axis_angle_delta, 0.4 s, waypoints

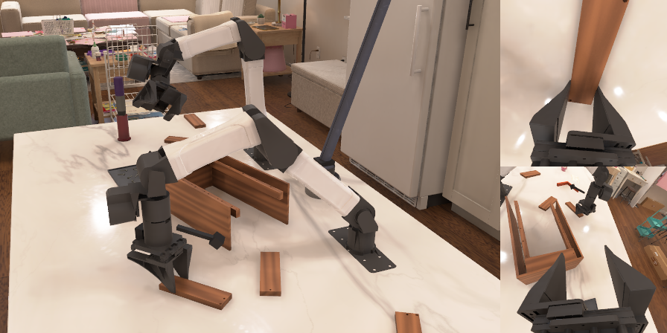R 398 -161 1017, 24 88 -41, 86 0 51, 70. L 497 300 776, 0 0 -100, 75 66 0, 42. Camera 699 1231 1443, -33 -86 -40, -93 36 0

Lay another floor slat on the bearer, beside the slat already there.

left position: 0.4 -0.3 1.8; rotation: -0.71 -0.70 0.00 1.1; gripper: 3.2
